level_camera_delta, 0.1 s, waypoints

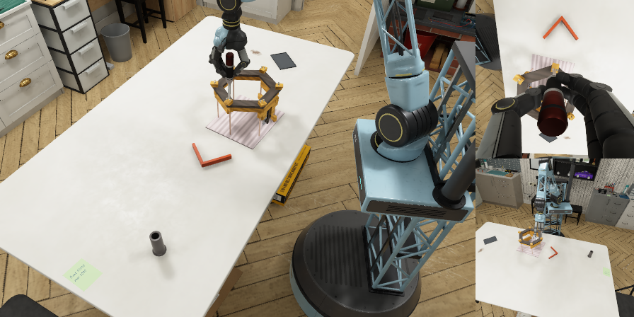R -27 805 1206, -3 100 1, -91 -3 41, 17, tips 0 -24 175, 30 10 175, 0 16 177, -30 95 176. Base. Camera 1154, 0 73 68, 100 0 0

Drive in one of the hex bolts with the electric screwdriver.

R500496499500500499485t500519492i500489496m500476488r500500500 B500500499
